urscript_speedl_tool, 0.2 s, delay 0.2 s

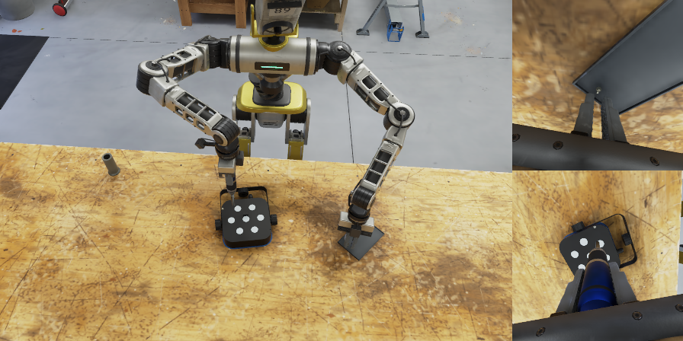R -85 985 698, 0 100 0, 7 0 100, 34. L 319 1219 574, -7 95 -31, 97 -1 -24, 12. Base. Camera 1245, 0 81 59, 100 0 0

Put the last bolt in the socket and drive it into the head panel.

speedl(in_tool([0.000, 0.000, 0.000, 0.00, 0.00, 0.00]), a=5) # right
rq_move(200) # right
speedl(in_tool([0.004, -0.004, 0.018, 0.00, 0.00, 0.00]), a=5) # left
rq_move(227) # left
set_base([0.000, 0.000, 0.00])
